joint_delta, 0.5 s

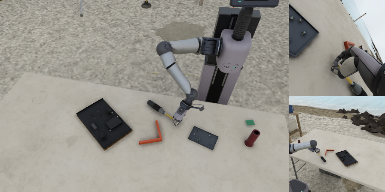R joints 118 60 33 123 43 65 -72, 452 -256 14, -4 -6 -100, 86 -52 -1, 0, tips 15 34 90, 16 45 91, 6 37 57, -8 35 51. Torso joints 694. Base. Camera 1221 -280 1125, -64 -15 -76, -21 98 -1

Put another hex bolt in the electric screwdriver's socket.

R502507495503495499498500t500502499i500498499m500500500r500500499
